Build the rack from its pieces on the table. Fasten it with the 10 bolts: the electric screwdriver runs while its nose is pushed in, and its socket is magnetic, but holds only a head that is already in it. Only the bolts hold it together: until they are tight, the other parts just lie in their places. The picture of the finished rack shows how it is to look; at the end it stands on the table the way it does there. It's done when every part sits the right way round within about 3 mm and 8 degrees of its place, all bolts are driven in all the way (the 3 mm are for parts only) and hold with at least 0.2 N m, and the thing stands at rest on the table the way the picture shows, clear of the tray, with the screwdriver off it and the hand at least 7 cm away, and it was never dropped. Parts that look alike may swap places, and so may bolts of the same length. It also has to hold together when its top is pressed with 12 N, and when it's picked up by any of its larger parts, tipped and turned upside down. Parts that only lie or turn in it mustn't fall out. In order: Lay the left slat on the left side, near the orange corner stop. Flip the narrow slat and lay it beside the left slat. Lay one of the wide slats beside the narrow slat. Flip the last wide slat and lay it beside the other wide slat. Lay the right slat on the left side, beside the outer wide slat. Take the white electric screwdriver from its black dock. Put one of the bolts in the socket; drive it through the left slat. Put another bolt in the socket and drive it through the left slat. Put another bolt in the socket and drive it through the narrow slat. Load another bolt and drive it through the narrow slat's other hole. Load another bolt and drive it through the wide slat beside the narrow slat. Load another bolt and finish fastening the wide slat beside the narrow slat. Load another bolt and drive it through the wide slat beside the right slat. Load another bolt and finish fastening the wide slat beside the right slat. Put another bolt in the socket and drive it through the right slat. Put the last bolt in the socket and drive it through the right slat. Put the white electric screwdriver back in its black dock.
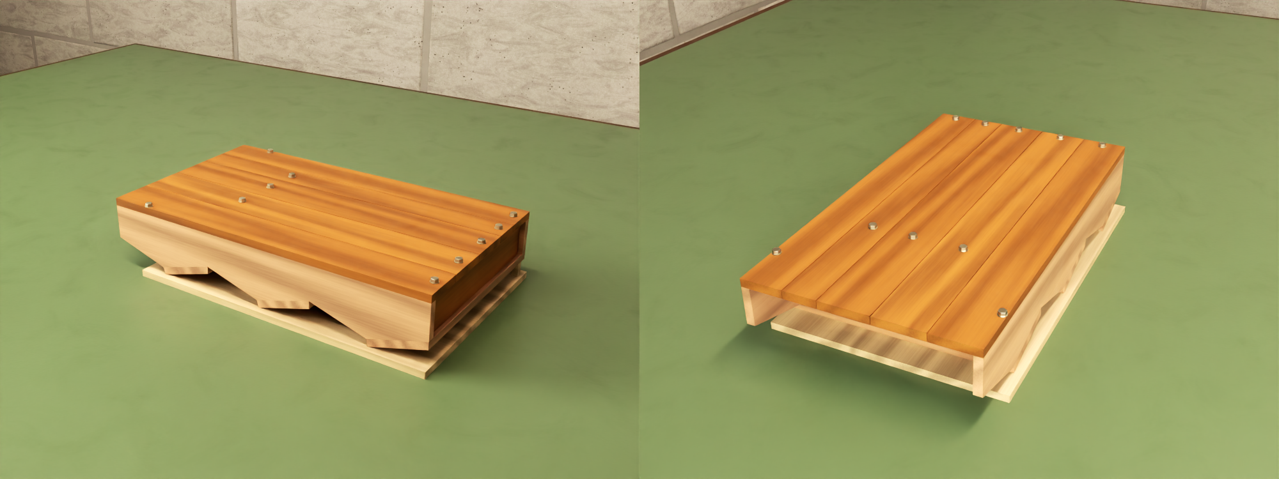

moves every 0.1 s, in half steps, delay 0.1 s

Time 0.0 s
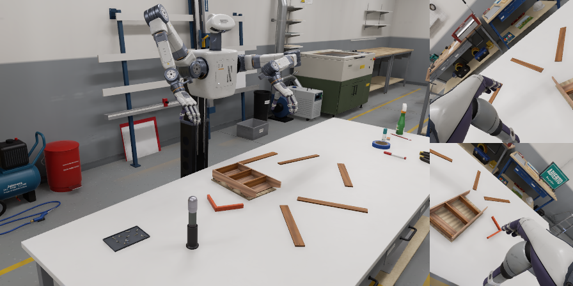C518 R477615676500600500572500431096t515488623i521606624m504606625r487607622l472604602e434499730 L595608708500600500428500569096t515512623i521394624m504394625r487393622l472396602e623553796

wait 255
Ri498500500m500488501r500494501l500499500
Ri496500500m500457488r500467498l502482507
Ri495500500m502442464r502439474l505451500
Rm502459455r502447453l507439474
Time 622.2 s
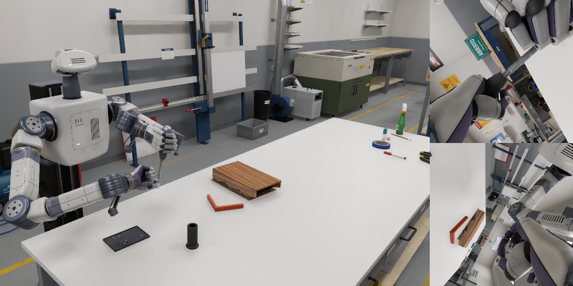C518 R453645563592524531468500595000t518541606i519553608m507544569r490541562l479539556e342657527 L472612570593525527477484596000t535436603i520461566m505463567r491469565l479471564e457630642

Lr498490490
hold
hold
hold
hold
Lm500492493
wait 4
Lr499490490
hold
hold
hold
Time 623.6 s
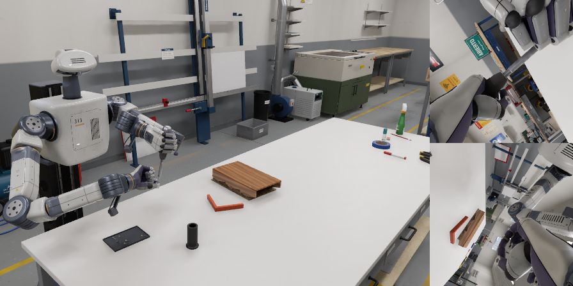C518 R453645563592524531468500595000t518541606i519553608m507544569r490541562l479539556e342657527 L472612570593525527477484596000t535436603i520461566m505463567r491469565l479471563e457630642

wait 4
Li501494492
hold
Lm500492493
Li500494492
hold
R498504501 L498494501
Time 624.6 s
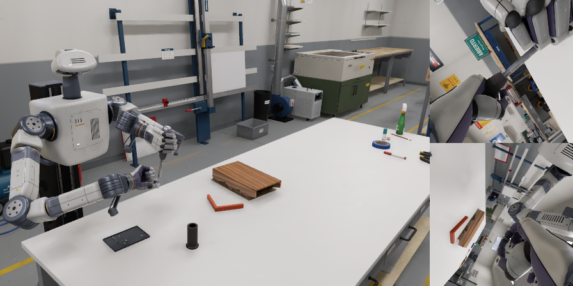C518 R453645563592524531468500595000t518541606i519553608m507544569r490541562l479539556e342657527 L472612570593525527477484596000t535436603i520461567m506463567r491469565l479471563e457630642

R495508497 L501492504
R489512491 L507490510500498500500
R478516483 L521494521500496500500
R464520475499500504500 L538500537500494500500
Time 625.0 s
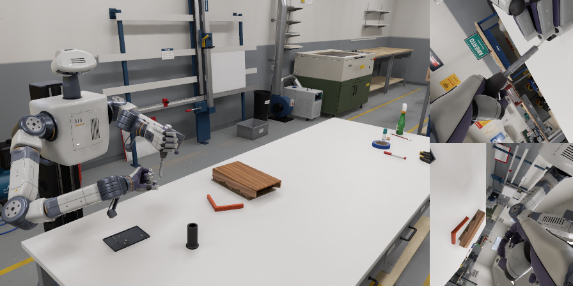C518 R452647562592524531468500595000t518541606i519553608m507544569r490541562l479539556e341657527 L473610571593524528476483596000t535436603i520461567m506463567r491469565l479471563e457629643

R450526471495500510500 L553508553502492499500
R439532468490502517500 L566514568501490498500
R435536469487502527500 L572518577501488498500
R440536472481500541500e465452464 L575522580501488498500
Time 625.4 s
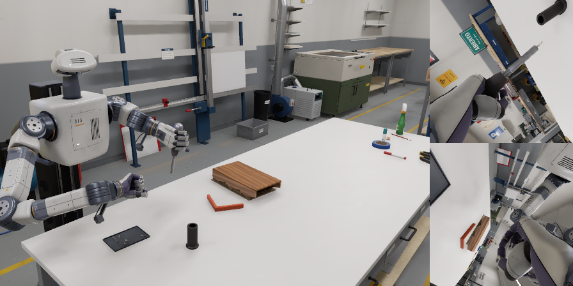C518 R442653556590533529468502595000t518541606i519553608m507544569r490541562l479539556e333657525 L483612582592522533470483594000t535436603i520461567m506463567r491469565l479471563e462631652

R452534479474496555500 L575522578501488498500
R468530482468496568500 L579520579501488498500
R480528487463496573500 L579520579501488498500e516506585
R487526491457496575500 L580520581501488498500
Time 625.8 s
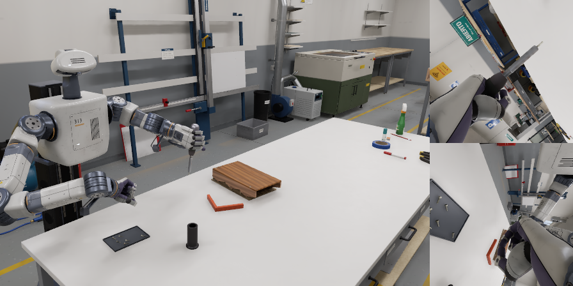C518 R432661552570568522465506594000t518541606i519553607m507544569r490541562l479539556e331647519 L498616598589520541462483591000t535436603i520461567m506463567r491469565l479471563e466635668

R490526495453494576500 L580520583501488498500
R489528497451494575500 L580520583501488498500
R489532499452494570500e604442513 L578522581503488497500
R490536501459496560500e587440512 L577522580503488497500
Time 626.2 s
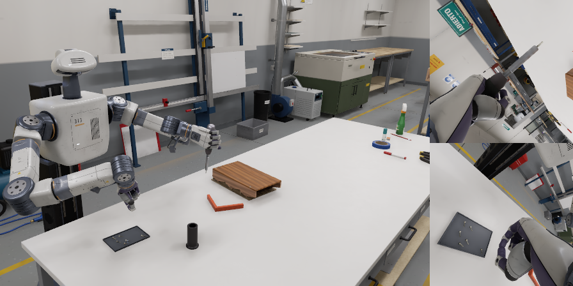C518 R428668549528596497456516589000t518541606i519553607m507544569r490541562l479539556e350636518 L514621614586517548455482587000t535436603i520461567m506463567r491469565l479471563e468636685

R491542498465498546500t500499501i500501501m499500501r500500501e568446511 L577522578501488498500
R493550498477498530500t498490507i498510506m499500502r500500502l500500501e545466510 L577524580502488499500
R497552497486498517500t497476511i497522509m500499503l500500502 L577522580502488499500
R498552499t496471510i497528508m500499503r500500502e512504507 L578520581503488497500e492488559
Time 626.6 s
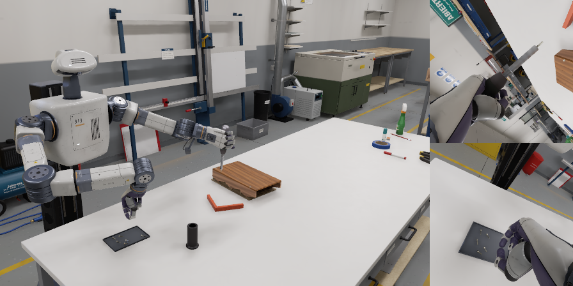C518 R426676548500597476449520584002t516535611i518559612m506544571r490541563l479539557e364626520 L529625630582515556447481583000t535436603i520461567m506463567r491469565l479471563e467636698

R499548502t499479505i498522505m500500502r500500502l500500502 L577520580503490497500
R501540502t500488502m500501502r500499502 L577520580501490498500
R501528502 L577524580501488498500
R500514500t500498500 L572526575501488498500
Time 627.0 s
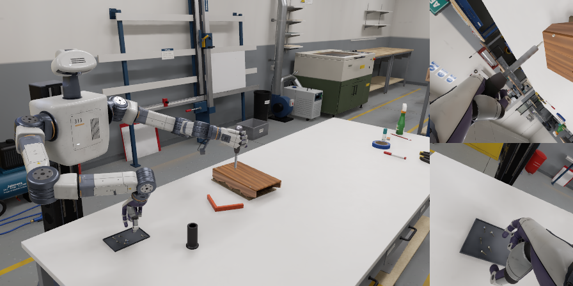C518 R426685548499597475449521583041t515508618i515585619m506543574r490540566l478539559e365628521 L544630646577512562440481578000t535436603i520461566m506463567r491469565l479471563e465634708

R498506499 L563530567502490499500
L551534554502494499500
L538542537502496499500i500495491
L520546519500498500500
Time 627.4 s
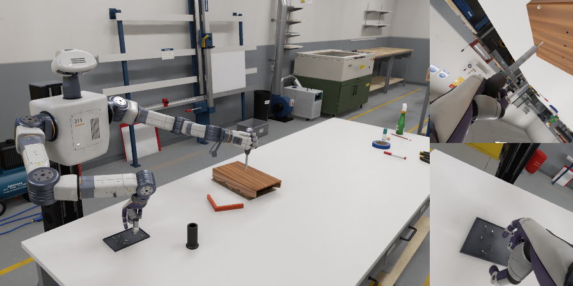C518 R426686548499597475449521583043t515507618i515586619m506544574r490540566l478539559e365629521 L556636659573509568435480573000t535436603i520461566m506463567r491469565l479471563e464634713

L507544504
R500500500 L500540500
L498530499
L498520501e499502502
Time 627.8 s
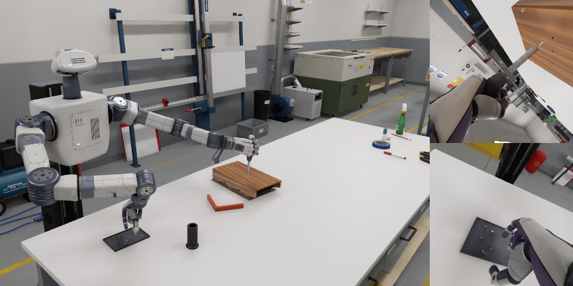C518 R426686548499597475449521583043t515507618i515586619m506544574r490540566l478539559e365629521 L558645661573509568434480573000t535436603i520461566m506463567r491469565l479471563e463637713

L498512501
L498504501
L498504501
hold
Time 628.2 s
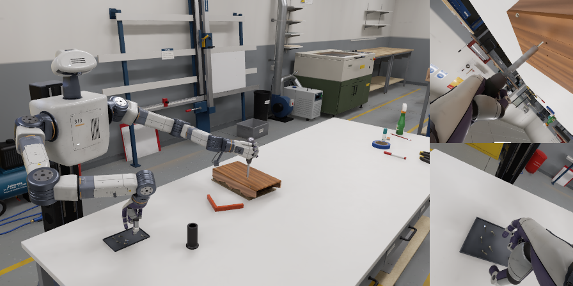C518 R426686548499597475449521583043t515507618i515586619m506544574r490540566l478539559e365629522 L558647661573509568434480573000t535436603i520461566m506463567r491469565l479471563e462638714

hold
Lr498489491
hold
hold
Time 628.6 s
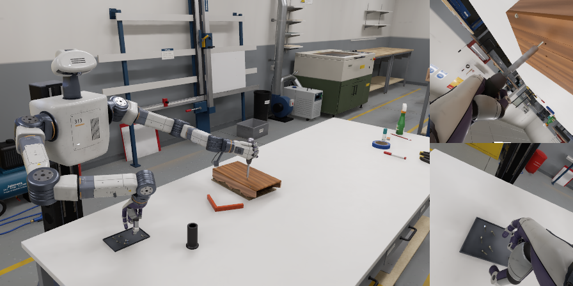C518 R426686548499597475449521583043t515507618i515586619m506544574r490540566l478539559e365629522 L558648661573509568435480573000t535436603i520461566m506463567r491469565l478470563e462638714

hold
hold
hold
Li501494492r499490490
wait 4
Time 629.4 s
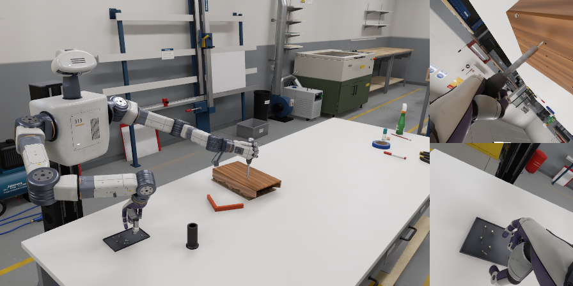C518 R426686548499597475449521583043t515507618i515586619m506544574r490540566l478539559e365629522 L558648661573509568434480573000t535436603i520461566m506463567r491469565l479471563e462638714

Li500494492
L501498502
L506502505
L509504508
L506504507
L503502503
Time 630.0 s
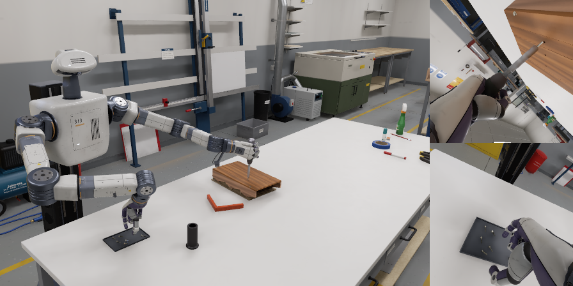C518 R426686548499597475449521583043t515507618i515586619m506544574r490540566l478539559e365629522 L559648662573509568434480573000t535436603i520461566m506463567r491469565l479471563e462638714

L502502501
hold
L500502500
L499500502
L497500503
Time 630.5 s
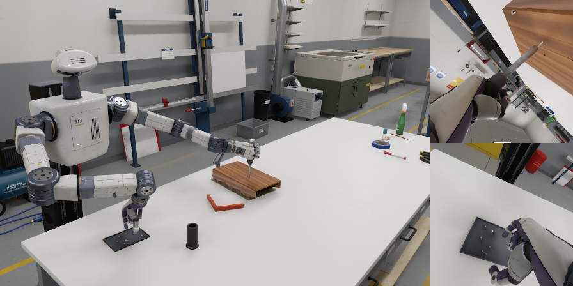C518 R426686548499597475449521583043t515507618i515586619m506544574r490540566l478539559e365629522 L560649662573509568434480573000t535436603i520461566m506463567r491469565l479471563e462638714

L494500502
L496500499
L497498497
L499498496
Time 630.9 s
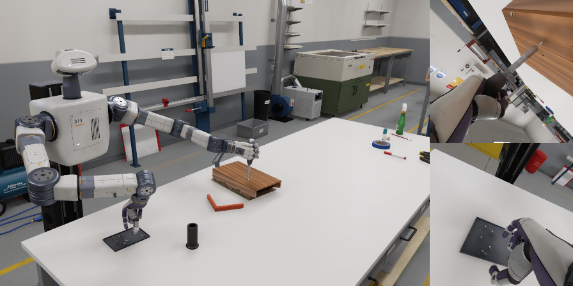C518 R426686548499597475449521583043t515507618i515586619m506544574r490540566l478539559e365629522 L559649662573509568434480573000t535436603i520461566m506463567r491469565l479471563e462638714

L503498495r498490490
L505498496
L506498498
L503498503
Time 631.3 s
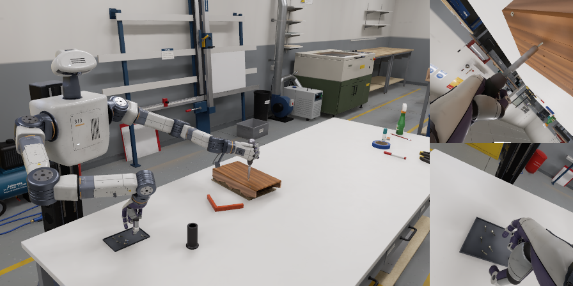C518 R426686548499597475449521583043t515507618i515586619m506544574r490540566l478539559e365629522 L560649662573509568435480573000t535436603i520461566m506463567r491469565l478470563e462638713

hold
L497498505m499492493
L497500503
L496500501
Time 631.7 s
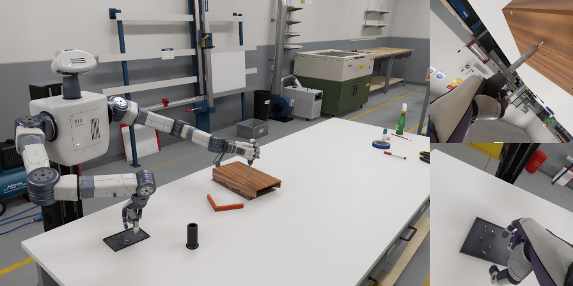C518 R426686548499597475449521583043t515507618i515586619m506544574r490540566l478539559e365629522 L560649662573509568435480573000t535436603i520461566m505463567r491469565l478470563e462638714

L497500497i500495491
hold
Lr499490490
hold
